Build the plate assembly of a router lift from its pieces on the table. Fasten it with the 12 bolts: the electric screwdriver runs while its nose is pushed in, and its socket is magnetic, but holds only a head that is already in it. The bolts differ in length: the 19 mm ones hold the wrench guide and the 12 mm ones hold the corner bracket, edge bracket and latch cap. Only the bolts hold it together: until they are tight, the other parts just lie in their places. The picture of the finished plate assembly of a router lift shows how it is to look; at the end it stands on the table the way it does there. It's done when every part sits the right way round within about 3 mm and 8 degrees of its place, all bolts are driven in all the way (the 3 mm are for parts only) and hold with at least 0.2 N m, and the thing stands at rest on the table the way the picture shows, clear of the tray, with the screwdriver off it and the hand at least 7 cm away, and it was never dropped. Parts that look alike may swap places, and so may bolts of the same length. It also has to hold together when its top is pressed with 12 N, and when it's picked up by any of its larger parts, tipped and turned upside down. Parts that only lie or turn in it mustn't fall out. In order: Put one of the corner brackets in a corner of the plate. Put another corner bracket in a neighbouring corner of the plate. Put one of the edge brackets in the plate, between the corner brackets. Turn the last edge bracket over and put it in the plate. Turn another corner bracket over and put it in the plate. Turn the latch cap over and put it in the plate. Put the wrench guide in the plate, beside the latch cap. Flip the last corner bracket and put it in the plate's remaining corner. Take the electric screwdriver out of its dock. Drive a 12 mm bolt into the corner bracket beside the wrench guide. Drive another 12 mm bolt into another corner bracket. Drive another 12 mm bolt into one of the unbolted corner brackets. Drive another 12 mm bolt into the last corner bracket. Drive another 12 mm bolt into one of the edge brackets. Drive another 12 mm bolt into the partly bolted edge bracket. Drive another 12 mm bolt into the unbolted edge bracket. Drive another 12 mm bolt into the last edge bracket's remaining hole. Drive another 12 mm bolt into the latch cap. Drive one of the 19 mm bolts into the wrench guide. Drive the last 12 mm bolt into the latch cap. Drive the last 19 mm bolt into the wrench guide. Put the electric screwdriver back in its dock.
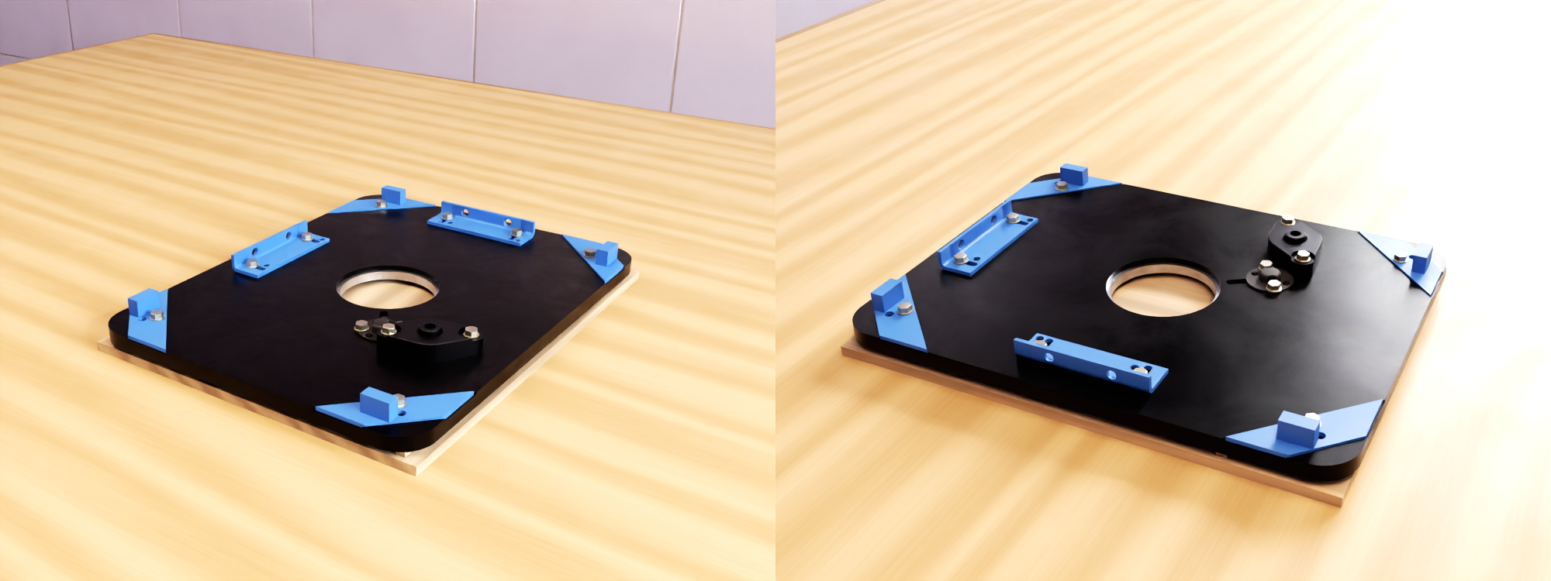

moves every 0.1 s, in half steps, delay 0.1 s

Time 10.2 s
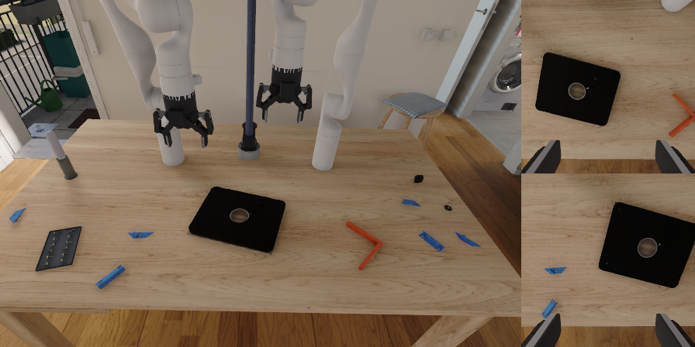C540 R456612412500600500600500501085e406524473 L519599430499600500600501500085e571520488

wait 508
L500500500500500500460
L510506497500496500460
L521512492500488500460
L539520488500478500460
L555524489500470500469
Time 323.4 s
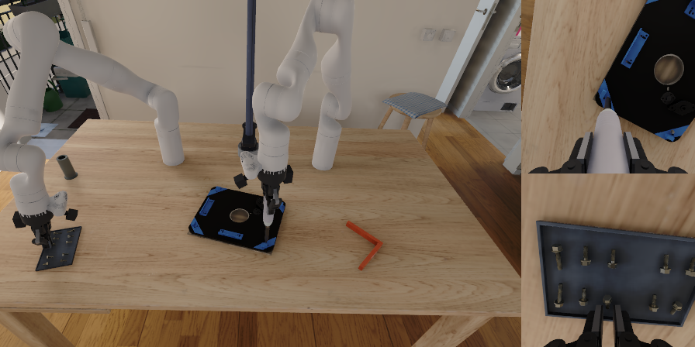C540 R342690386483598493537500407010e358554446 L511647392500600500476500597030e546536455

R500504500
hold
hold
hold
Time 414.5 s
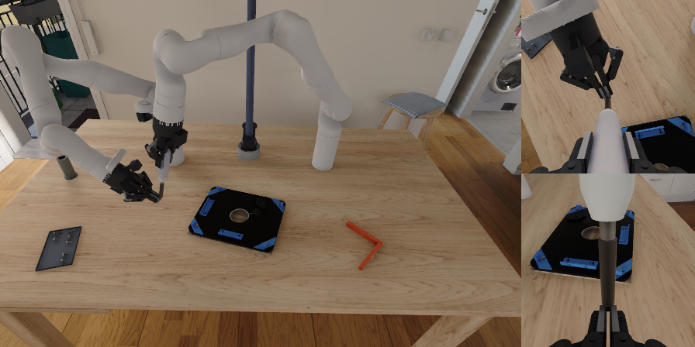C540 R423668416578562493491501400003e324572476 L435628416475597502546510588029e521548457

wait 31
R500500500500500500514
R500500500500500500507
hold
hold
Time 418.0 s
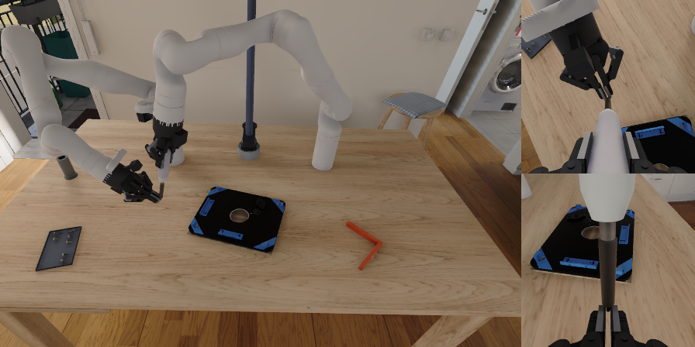C540 R423668417578562493491501400014e324572476 L435628416475597502546510588029e521548457

L500496500
R488492503 L504482498
R472480505 L512472497500498500500
R450470501506506503500 L541476486500492496500
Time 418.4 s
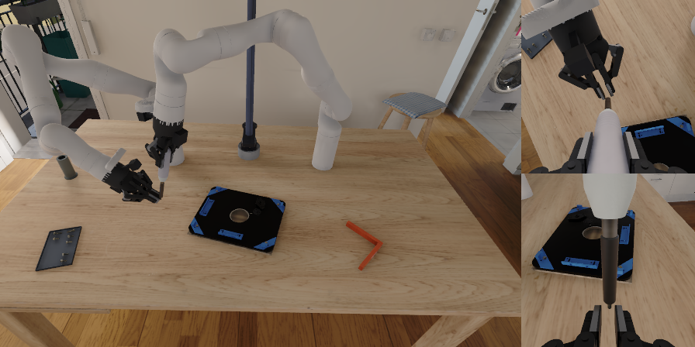C540 R421667417578562493491501400013e324572477 L435626416475597502546510588029e521548457

R439470496515512505500 L572496475501484490500
R445482491521518506500 L595514467503478488500
R459500490527522507500 L599522466503478486500
R471508489529524509500 L601526468503478486500
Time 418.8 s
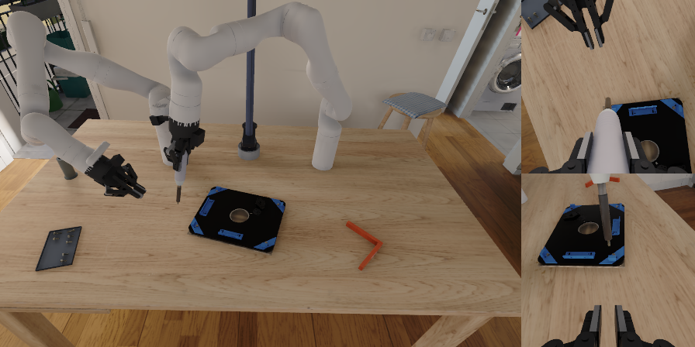C540 R410662416575565492481511402013e327564483 L451626411481598501535506593029e527544457

R473508489529524509500 L603530468503476486500
R471508487527526511500 L605528464501474486500
R471508487527526511500 L601526464501476486500e518490500
R471508487525526510500 L599530464502478484500
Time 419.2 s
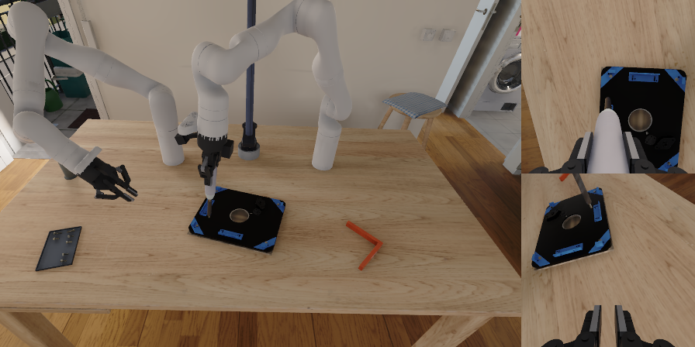C540 R403664413568573493460530414013e336555478 L474633402492600499517502599029e535539458

R469510489525526510497 L595536465503480486500
R471510491525528510500 L566542478501484490500
R469510489523530512500 L533546491
R469510491523528512500 L508538499500498498500
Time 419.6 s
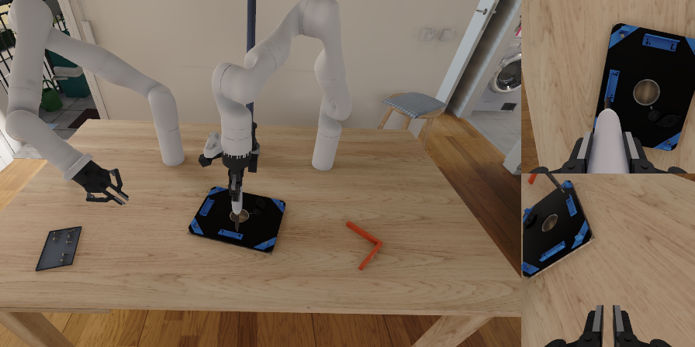C540 R397666411563578494443540428010e340552476 L488641397499600500506500600029e537539456

R469508489523528512500 L502526500
R467508489521530510500 L500514502
R469506489521530510500 L498508504
R469508489521532512500 L498504502
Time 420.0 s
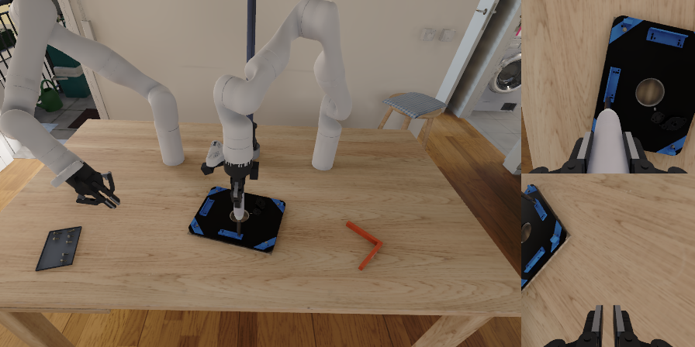C540 R390668409556583494427546449010e347547472 L489647397500600500506500600029e537540455

R469506489519532512500 L500502502
R469508491519532512500
R471508491519530510500
R471508489517532510500
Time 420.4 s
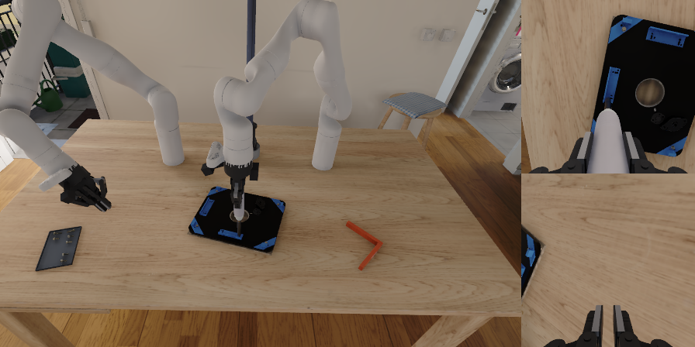C540 R384670407548588495414545475010e353544468 L489647398500600500506500600029e537540455

R467508489517532512500
R469508489517532512500
R467508491515534513500
R467506489515534511500
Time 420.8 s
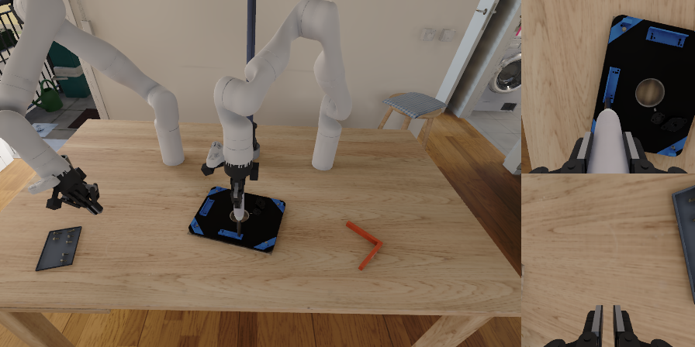C540 R377671405540592496408540502010e358543463 L489647398500600500506500600029e537540455

R471504489515534511500
R471506487513534513500 L500498500
R469508487511534513500
R467508487511534513500
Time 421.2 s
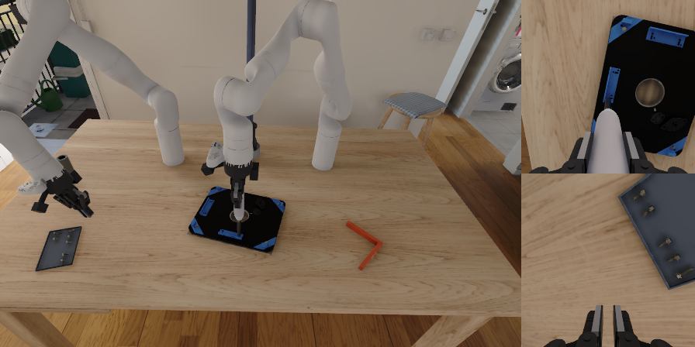C540 R370673402531595496409531529010e363542460 L489647398499600500506500600029e537540455

R467508487511534511500
R469508489511536511500
R467510491511536513500
R469510491509536513500
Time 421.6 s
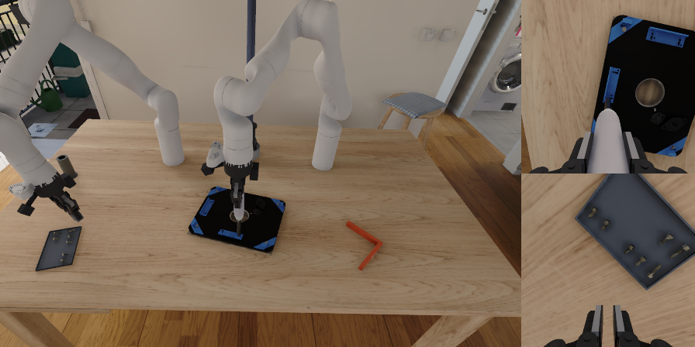C540 R363674400523597497418521554010e368542455 L489647398499600500506500600029e537540455

R467508489507536513500
R467506489507536511500
R471506487505536512500
R469506489505536514500
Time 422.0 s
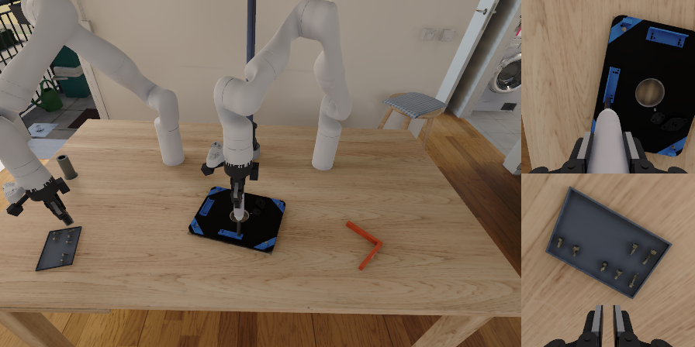C540 R356676398514599498434511574010e372542450 L489647398500600500506500600029e537540455

R469506489505536514500
R469504491505536512500
R469508491503536512500
R471524493503530512500
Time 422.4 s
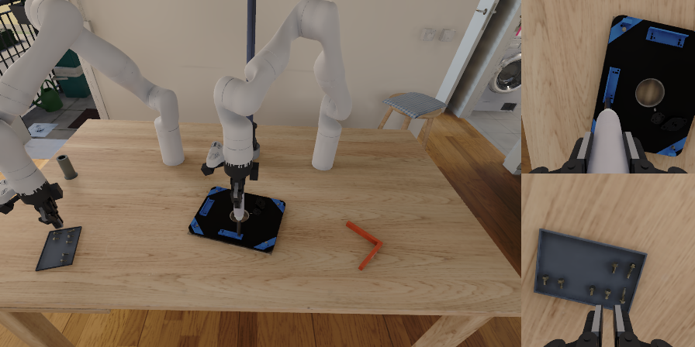C540 R350677396506600499456504590010e377543446 L489647398500600500506500600029e537540455

R475542492503524510500
R486550497503516506500
R494546499
R502536500
